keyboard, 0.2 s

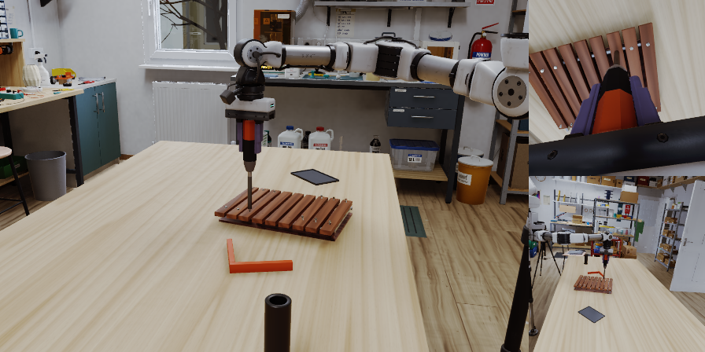R -31 288 1182, 0 100 0, -92 0 38, 31. Base. Camera 494, 0 29 96, 100 -1 0

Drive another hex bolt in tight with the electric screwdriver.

> d2 s1 x31
